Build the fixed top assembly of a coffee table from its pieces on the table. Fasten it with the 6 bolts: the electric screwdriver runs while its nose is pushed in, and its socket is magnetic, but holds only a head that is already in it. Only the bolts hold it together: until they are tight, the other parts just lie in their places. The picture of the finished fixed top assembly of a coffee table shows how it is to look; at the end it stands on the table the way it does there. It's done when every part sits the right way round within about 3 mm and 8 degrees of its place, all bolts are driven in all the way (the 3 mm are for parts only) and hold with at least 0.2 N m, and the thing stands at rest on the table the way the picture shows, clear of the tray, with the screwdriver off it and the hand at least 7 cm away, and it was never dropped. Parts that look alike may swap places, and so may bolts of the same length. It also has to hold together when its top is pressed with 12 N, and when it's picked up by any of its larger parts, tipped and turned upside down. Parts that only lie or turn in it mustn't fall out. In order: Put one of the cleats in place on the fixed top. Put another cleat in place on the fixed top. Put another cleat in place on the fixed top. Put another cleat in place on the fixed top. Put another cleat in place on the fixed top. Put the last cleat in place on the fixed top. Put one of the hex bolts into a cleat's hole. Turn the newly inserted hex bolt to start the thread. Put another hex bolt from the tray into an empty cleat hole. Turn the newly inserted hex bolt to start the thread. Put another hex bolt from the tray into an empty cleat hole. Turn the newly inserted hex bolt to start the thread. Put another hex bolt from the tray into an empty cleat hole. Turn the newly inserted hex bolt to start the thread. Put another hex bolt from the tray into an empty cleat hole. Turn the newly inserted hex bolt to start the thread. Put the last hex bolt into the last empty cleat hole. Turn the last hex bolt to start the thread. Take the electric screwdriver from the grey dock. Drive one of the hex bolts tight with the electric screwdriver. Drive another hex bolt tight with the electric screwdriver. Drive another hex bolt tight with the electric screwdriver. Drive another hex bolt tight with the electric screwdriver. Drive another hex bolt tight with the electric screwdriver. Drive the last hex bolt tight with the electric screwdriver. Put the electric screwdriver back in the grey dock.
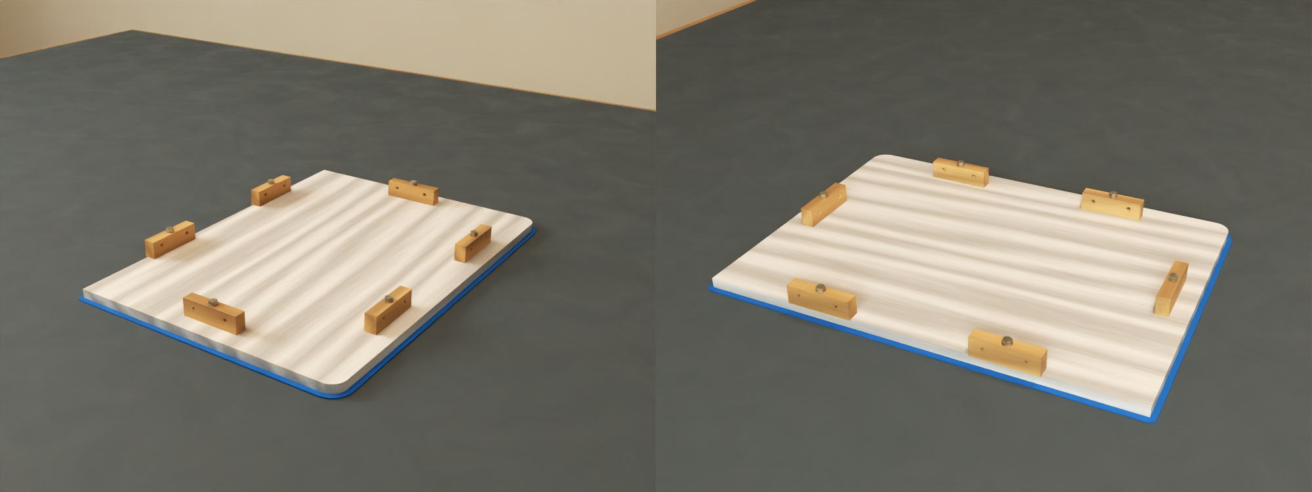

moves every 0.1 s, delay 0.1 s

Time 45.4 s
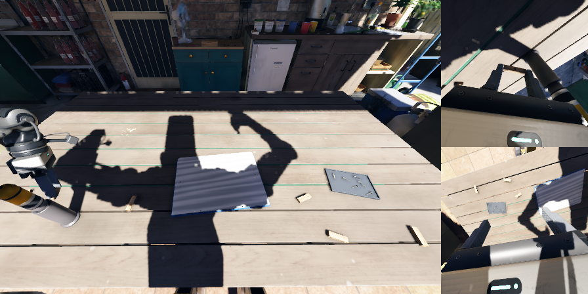C547 R573513288500600500400500501110e614484234 L379604301508590458558461428046e374531256 E501547

L552495510501512490500
L552495509501512490500
L552495510501511490500
L551495511501511490500
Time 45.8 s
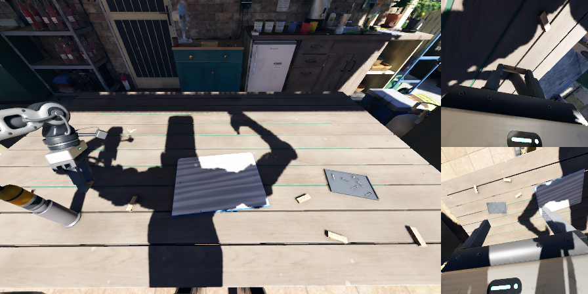C547 R573514288500600500400500501110e615484234 L402603305514589458538456419046e377531263 E501547

L551495510501512490500
L551496510501512490500e513499524
L552496509501512491500
L551497509502513490500
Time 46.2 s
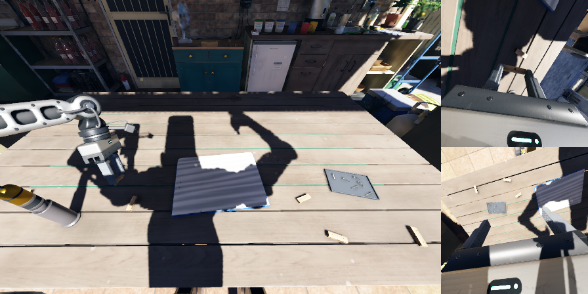C547 R573514288500600500400500501110e614484234 L428600310519588456512453413046e383531273 E501547

L551500508502514488500
L549504508502516486500
L548508509503520483500
L547511510503523480500
